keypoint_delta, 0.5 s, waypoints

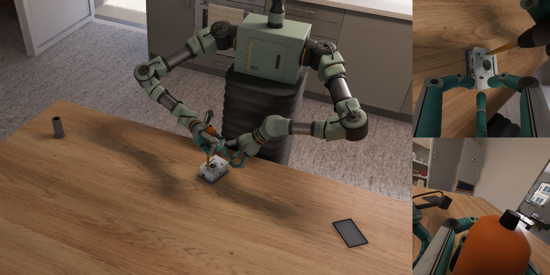R 86 955 1156, 51 -3 -86, -85 15 -50, 0, tips 0 0 136, -16 -16 79, 1 -1 85. L 134 1075 1245, -67 75 2, -74 -66 13, 26, tips 0 21 133, 18 -11 133, -19 -11 133. Base. Camera 1158, 3 61 79, 100 -4 0

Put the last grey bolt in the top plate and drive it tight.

R501494499505501503497502498t500500500i535519442m486515434 L500500500497497501503503500t500500500i499501500m501500500 B500500500
